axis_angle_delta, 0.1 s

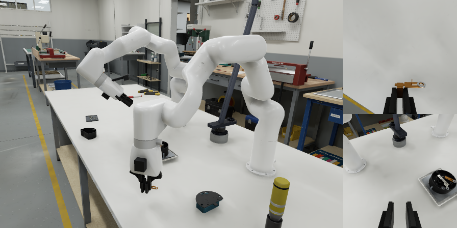R 459 -206 993, -71 30 -64, 44 89 -8, 18. L 598 274 831, 0 0 -100, -67 74 0, 8. Camera 908 894 1305, -52 -80 -30, -84 54 3

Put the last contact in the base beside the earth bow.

left position: -0.1 -0.2 0.2; rotation: -0.19 -0.68 0.71 0.7; gripper: 0.0
